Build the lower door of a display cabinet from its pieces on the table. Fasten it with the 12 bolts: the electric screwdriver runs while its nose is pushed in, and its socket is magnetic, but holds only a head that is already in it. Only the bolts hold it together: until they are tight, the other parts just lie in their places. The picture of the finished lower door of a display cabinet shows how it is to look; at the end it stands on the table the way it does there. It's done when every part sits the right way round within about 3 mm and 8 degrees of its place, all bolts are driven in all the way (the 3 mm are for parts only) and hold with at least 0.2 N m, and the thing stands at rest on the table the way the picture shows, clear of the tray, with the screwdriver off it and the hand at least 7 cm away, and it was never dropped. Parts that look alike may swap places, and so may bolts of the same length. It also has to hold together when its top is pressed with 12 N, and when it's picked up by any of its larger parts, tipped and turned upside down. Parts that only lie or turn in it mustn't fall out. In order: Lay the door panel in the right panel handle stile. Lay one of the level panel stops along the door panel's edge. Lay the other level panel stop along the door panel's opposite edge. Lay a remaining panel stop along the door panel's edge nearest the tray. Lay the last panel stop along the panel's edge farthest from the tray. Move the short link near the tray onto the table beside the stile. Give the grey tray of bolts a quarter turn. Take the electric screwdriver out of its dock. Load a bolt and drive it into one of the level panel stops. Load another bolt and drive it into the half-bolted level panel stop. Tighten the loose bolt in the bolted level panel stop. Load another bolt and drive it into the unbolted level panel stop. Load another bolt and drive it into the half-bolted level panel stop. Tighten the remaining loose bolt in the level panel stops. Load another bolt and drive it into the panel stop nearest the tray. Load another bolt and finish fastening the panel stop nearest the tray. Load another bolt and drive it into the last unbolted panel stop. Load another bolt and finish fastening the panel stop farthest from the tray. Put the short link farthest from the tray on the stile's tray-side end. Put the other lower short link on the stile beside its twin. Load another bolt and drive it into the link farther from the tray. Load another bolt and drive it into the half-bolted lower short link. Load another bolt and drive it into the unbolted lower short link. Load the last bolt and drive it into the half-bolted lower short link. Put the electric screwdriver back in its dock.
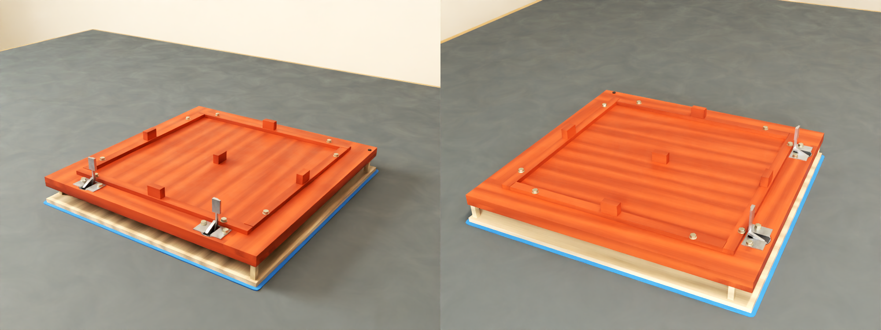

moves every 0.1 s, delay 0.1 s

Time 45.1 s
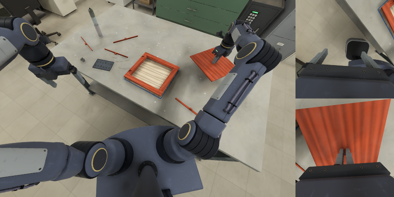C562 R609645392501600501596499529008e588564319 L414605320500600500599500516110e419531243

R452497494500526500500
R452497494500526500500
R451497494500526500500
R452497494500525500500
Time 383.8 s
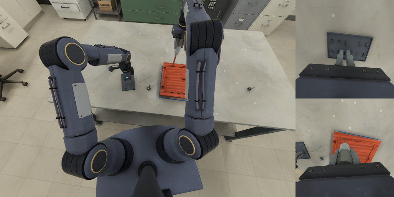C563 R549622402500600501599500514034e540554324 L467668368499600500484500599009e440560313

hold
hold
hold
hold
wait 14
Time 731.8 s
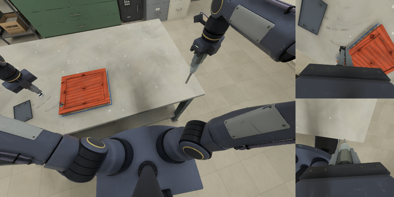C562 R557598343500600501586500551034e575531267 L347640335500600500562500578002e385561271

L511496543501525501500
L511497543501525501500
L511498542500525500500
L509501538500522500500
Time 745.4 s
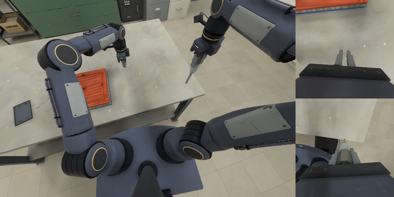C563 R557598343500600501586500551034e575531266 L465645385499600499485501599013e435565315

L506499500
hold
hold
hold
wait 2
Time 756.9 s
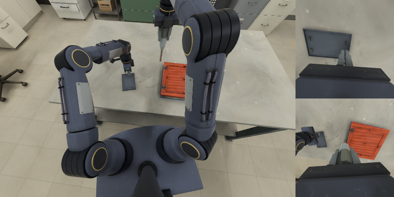C563 R522597384500600501599499514034e534540306 L467665385503600500483500599001e434572319

L529486498504500475500
L535491497505500469500
L537492496505501467500
L536490496505501466500
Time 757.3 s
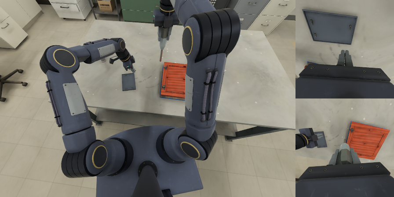C563 R522597384500600501599499514034e534540306 L482658384545589506484501599001e420575317

L536490496505500466500e459541500
R495499498 L535489497505500467500
R487501497e490503502 L535488497505500467500
R478503496 L534488497505500467500
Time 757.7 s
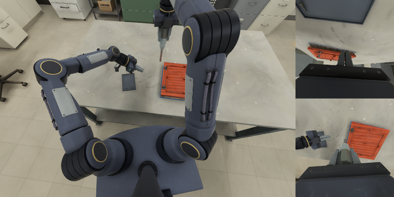C563 R520597384500600501599499514034e532541306 L496655383578562510486501599001e405594317

R472503495 L529488497505500469500
R473502495 L524489497505500474500
R479501496 L516492498503499482500
R488500497500500501500 L510495498502500489500
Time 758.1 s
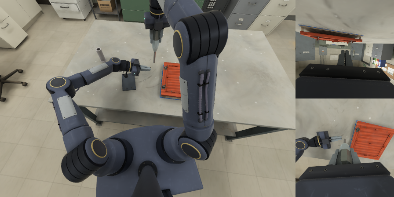C563 R509599382501600501599499514034e527542305 L508650382596525514486500599001e401618316

L505498499501500495500
R500499498
hold
hold
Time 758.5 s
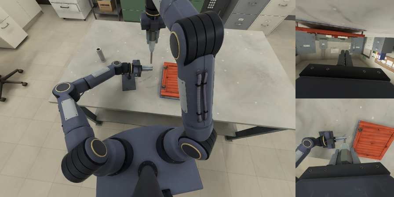C563 R507600382500600501599500514034e527542305 L509649382597518514486500599001e402621316

hold
hold
hold
hold
hold
L500499499
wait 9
R503506499
R506514499
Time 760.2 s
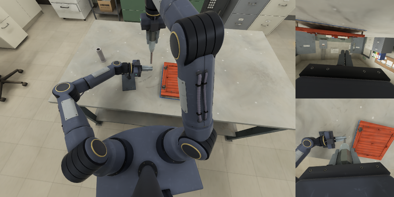C563 R508601382500600501599500514034e527542305 L509649382597518514486500599001e402621316

R506516499
R504514498
R502509498
R501504498
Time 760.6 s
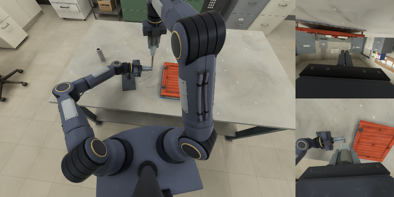C563 R509607382500600501599500514034e528541305 L509649382597518514486500599001e402621316

hold
R501500500 L500498499
R500500500
R499500500
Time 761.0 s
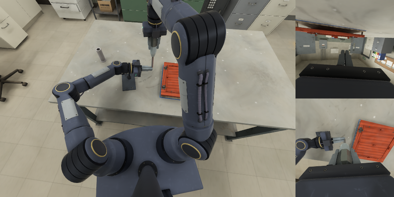C563 R509608382500600501599500514034e528542306 L509649382597519514485501599001e402621316

R499501499
R500503499
R501504499
R501505499
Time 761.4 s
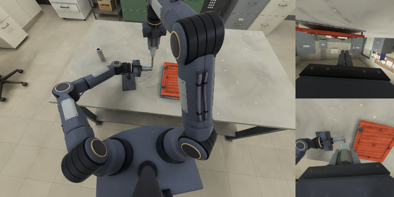C563 R509609382500600501599500514034e527542306 L509649382597519514486501599001e402620316

L502497498501500496500
L502497498501500493500
R500503499 L501497499501500491500
L501497499501500491500
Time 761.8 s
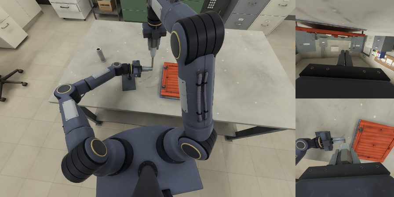C563 R509610382500600501599500514034e527542306 L509649382598510514486501599001e402626315

L501497499502500492500
L501497499502500492500
R501502499 L501497499
hold
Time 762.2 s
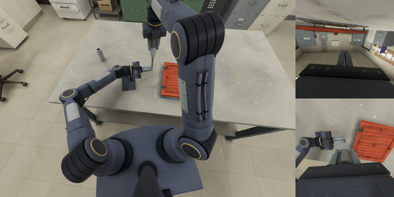C563 R509610382500600501599500514034e527542306 L510649382599502514486500599002e403633313

R501500499 L501498498500500499500
R501499499
R500498499
R500497499 L500498499
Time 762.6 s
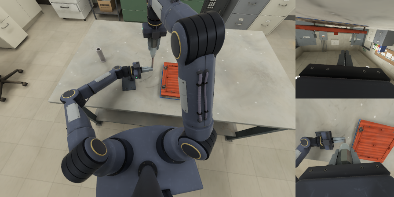C563 R509609382500600500599500514034e528542306 L510649382599501515485501599001e403634313

hold
hold
R501499499500500500500
hold
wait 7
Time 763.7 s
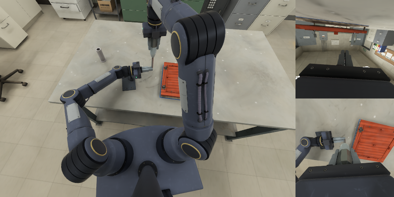C563 R509609382500600500599500514034e528542306 L510649382599501514486501599001e403634313

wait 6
L500499499500500500514
L500499499500500500509
R500498499
hold
hold
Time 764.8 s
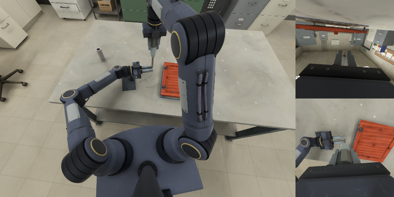C563 R509609382500600500599500514034e527542306 L510649382599501514486501599010e403634313

hold
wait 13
R501496499
R501493499
R502490499
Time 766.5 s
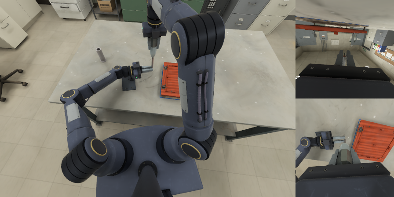C563 R509608382500600500599500514034e528542306 L510649382599501514486501599010e403634313

R503488499
R506488500
R510491500
R511494501
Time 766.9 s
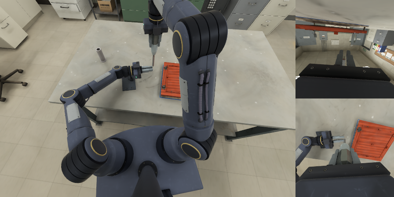C563 R512604382500600500599500514034e529541305 L510649382599501514486501599010e403634313

R511496500
hold
R502498499
hold
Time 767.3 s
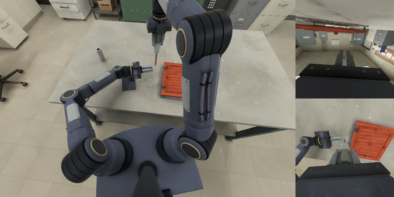C563 R514603383500600500599500514034e530541305 L510649382599501514486501599010e403634313

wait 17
R503499501 L498500499501500500500
R511501507 L491500498503500502500e495502496
R520503515 L484501497507500505500
R530505522 L484502498516501511500
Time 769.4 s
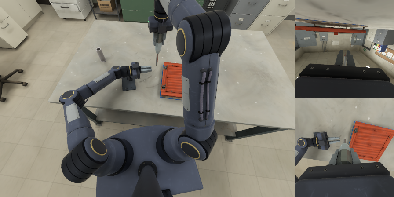C563 R519604386500600500599500514034e532543309 L506649381599503515486495599010e400633312

R535506527 L487504500523503516500
R537507528501500500500 L488504500526504519500
R532509524 L488504500527506519500
R521513515e504515517 L487504500527508519500
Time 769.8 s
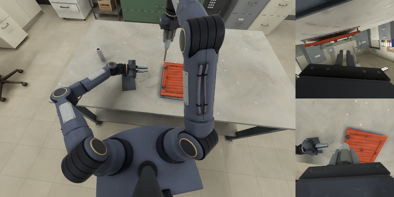C563 R534608398500600501599500514034e537550319 L500651382596524514498456590010e397623312

R510517507 L487505500526509520500
R504518502 L486504500526511520500
R502515499 L486504500525512519500e501481502
R501507498e498502502 L486504500525514519500
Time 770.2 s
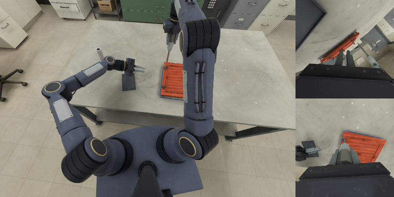C563 R537616400500600501599500514034e537552321 L493653382587548513532427560010e396611312

L486504500524516519500
L486503500522517519500e506483504
L485506500521518519503
L485504501521520518500
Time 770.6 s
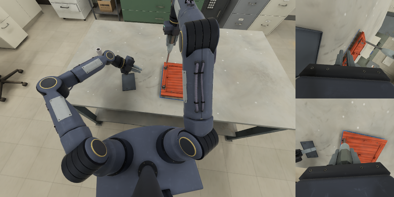C563 R537617400500600501599500514034e536552321 L487656383574567511564426522010e398605313

L485504500520521518500
L485504499518522518500
L485503500516523518495
L485503500515524518500
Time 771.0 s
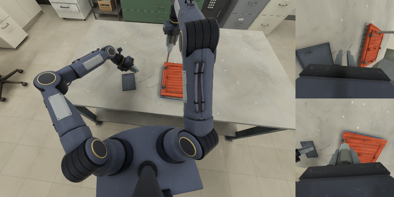C563 R537617400500600501599500514034e536552321 L480658383557582508581446479013e401598315

L485503500514526518500
L485503499513527518504
L484502500511527517500e511494506
L483501500509527517500
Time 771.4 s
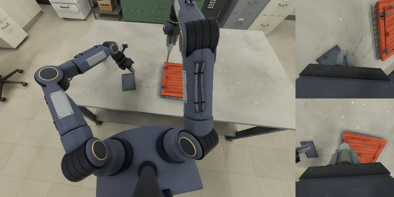C563 R537617400500600501599500514034e536553321 L473660383537593505574474438007e405594317

L484502500508528516500
L484502500506529516500
R500498499 L484502500504530516500e516498507
L484502499503530516500
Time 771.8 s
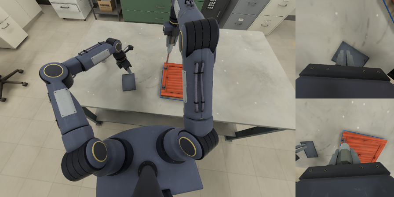C563 R536617400500600501599500514034e536552321 L466661384515599502543495410007e411591319

L485503499502527515500
L489505499501521511500
L493510499500513507500
L496514499499506504500
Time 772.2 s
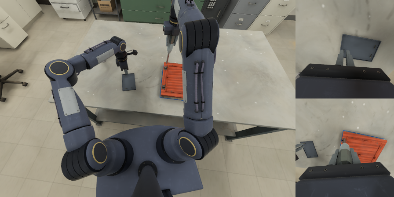C563 R537617400500600501599500514034e536552321 L461664384502600500519500402007e415591321

L498514499500502501500
L499508499
hold
hold
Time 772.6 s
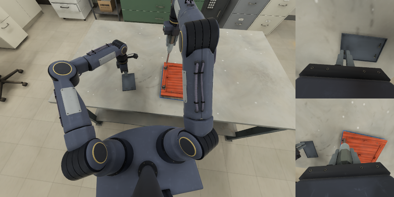C563 R536617400500600501599500514034e536552321 L461668384501600500517500401007e416592321

hold
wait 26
R500503497 L501503499e501508502
R500508495 L501509498500501500500
R500509495 L501510498
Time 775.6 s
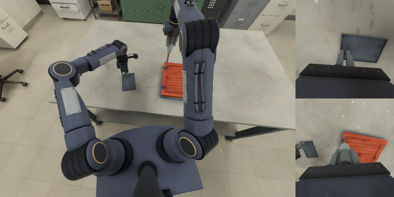C563 R537619399500600501599500514034e536552321 L461670383501600500516500401007e415594322

R500507497 L501507499500501500492
R500505498 L500505499
R500503498
R500501499
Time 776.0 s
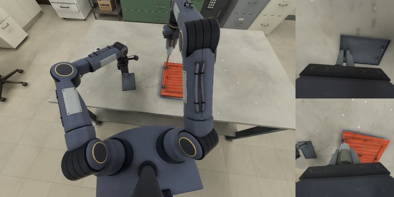C563 R537622399500600501599500514034e536552321 L461671384501600500516500401002e415595322

hold
R500499500 L500501499
R500498501
R499498500
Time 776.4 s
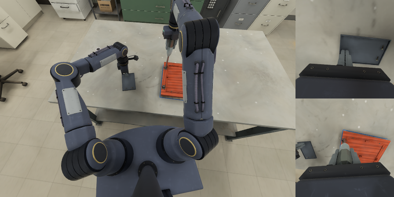C563 R537622400500600501599500514034e536552321 L461671384501600500516500401001e416595322

R498498499
R498498497
R500498496
R502498497
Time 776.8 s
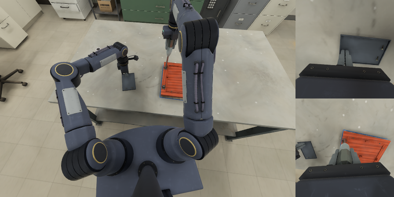C563 R536622399500600501599500514034e536552321 L461671384501600500516500401001e416595322

R503499499
R502499500
R501499501
R499499501
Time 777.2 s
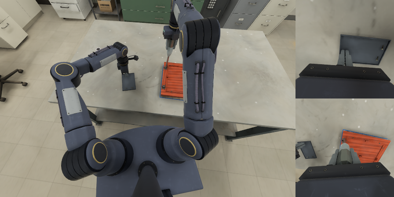C563 R537622399500600501599500514034e536552321 L461671384501600500516500401001e416595322

R498498500
R498498499
R499498497
hold
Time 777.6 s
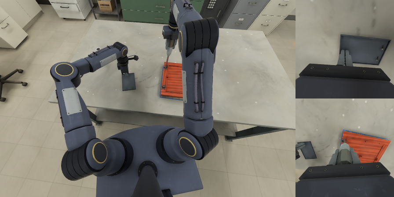C563 R536623399500600501599499514034e536552321 L461671384501600500516500401001e416595322

R501499498
R501500499
hold
hold
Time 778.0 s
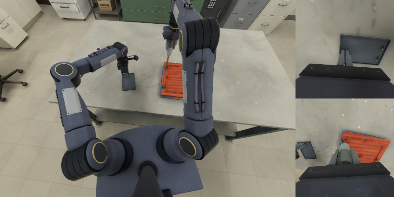C563 R537623399500600501599500514034e536552321 L461671384501600500516500401001e416595322

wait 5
R500499499 L500493499
R500500499 L500482499
R500501498 L503474499500496498500
R500502498 L506472499500490496500
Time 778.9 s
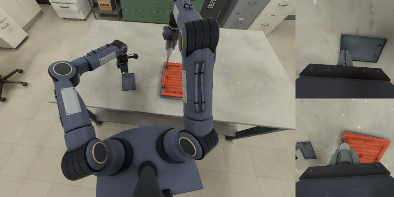C563 R537624399500600501599500514034e536552321 L462665383502600500518500402001e415591321

R500502499 L509480499500482493500
R500504499 L514490499500475489500e491502497
R500505500 L517496498498471486500
R500504500 L517497498497470485500
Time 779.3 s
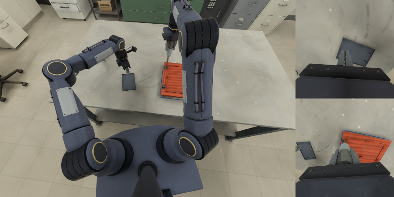C563 R537625399500600501599500514034e536553321 L467660383516599502550494414001e412591320

L517497499496471486500
R502503498 L517496499494471486500
L517496499492471485500e490509497
R501503497 L517496499491472485500
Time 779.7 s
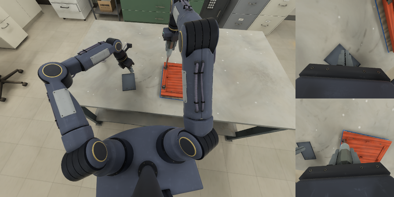C563 R537625400500600502599500514034e536552321 L475659383535593505579473444001e408592318

R500504497 L517497498490472485500
R499504498 L516496498489474485500
R499504499 L516496499487474484500
R499504500 L517496499485474483500
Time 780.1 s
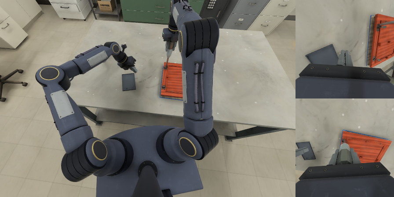C563 R536626399501600501599499514034e536552321 L482658383553584508584448485001e405595317

R500503500 L517495498484476484500e492513498
R501503500e501504503 L516495498484477484500
R501504499 L515495499482478484500
R501504498 L516495499481479484500
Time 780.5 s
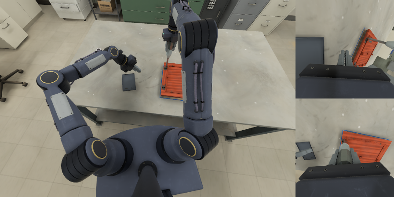C563 R537625400501600501599499514034e536553322 L490655383571570510564431534001e401600316

R500503498 L517494499480479484500
R499504499 L516495498479480483500
R499504499 L516495498478482483500
L516494498478484483500
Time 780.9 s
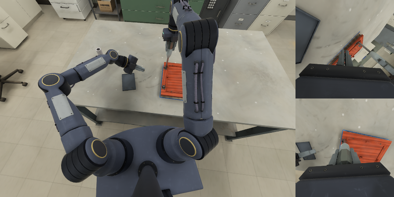C563 R537626399501600501599499514034e536553322 L497653382583554512532436570001e400605315

L516494498476485483500
R500504499 L515495498476486483500
L514495499476487483500
L515494498474489482500e501525500
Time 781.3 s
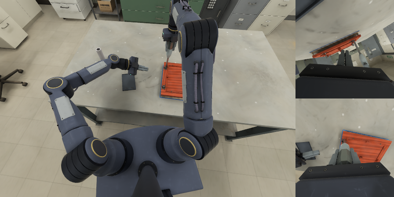C563 R537626399501600501599499514034e536553322 L503651382591539513504459591001e400612315

Re500502502 L514494498475491483500
R500504499 L513495499477492485500
L510495499482494488500
L507498499487497491500
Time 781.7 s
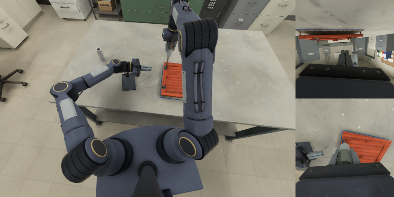C563 R537626400501600501599499514034e536553322 L509649382597521514487496599001e401621316

R500504499 L504498499493499495500
hold
hold
L500499499500500500500
